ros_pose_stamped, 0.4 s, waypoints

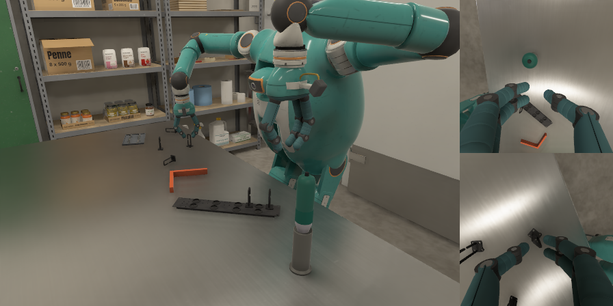R 283 -370 820, -12 -4 -99, -91 41 9, 22, tips 0 -20 146, 12 19 147, -12 19 147. L 425 433 1041, 0 0 -100, 100 0 0, 22, tips 0 20 145, 12 -19 147, -12 -18 146. Base. Camera 835 908 1259, -48 -80 -36, -86 52 -2
right_pose: {position: {x: 0.2826, y: -0.3698, z: 0.8196}, orientation: {x: 0.542, y: -0.838, z: -0.014, w: 0.061}}
right_gripper: {position: 0.0217}
right_thumb: {thumb_x: 0.0000, thumb_y: -0.0200, thumb_z: 0.1456}
right_index: {index_x: 0.0115, index_y: 0.0188, index_z: 0.1465}
right_middle: {middle_x: -0.0115, middle_y: 0.0188, middle_z: 0.1465}
left_pose: {position: {x: 0.4246, y: 0.4332, z: 1.0411}, orientation: {x: 0.707, y: 0.707, z: 0.000, w: 0.001}}
left_gripper: {position: 0.0218}
left_thumb: {thumb_x: 0.0000, thumb_y: 0.0203, thumb_z: 0.1450}
left_index: {index_x: 0.0115, index_y: -0.0188, index_z: 0.1466}
left_middle: {middle_x: -0.0115, middle_y: -0.0184, middle_z: 0.1462}
base: {forward: 0.0000, left: 0.0000, turn_left: 0.000}

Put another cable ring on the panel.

right_pose: {position: {x: 0.2828, y: -0.3695, z: 0.8175}, orientation: {x: 0.542, y: -0.838, z: -0.014, w: 0.061}}
right_gripper: {position: 0.0149}
right_thumb: {thumb_x: 0.0000, thumb_y: -0.0155, thumb_z: 0.1456}
right_index: {index_x: 0.0115, index_y: 0.0148, index_z: 0.1465}
right_middle: {middle_x: -0.0115, middle_y: 0.0148, middle_z: 0.1465}
left_gripper: {position: 0.0220}
left_thumb: {thumb_x: 0.0000, thumb_y: 0.0195, thumb_z: 0.1450}
left_index: {index_x: 0.0115, index_y: -0.0186, index_z: 0.1465}
left_middle: {middle_x: -0.0115, middle_y: -0.0185, middle_z: 0.1462}
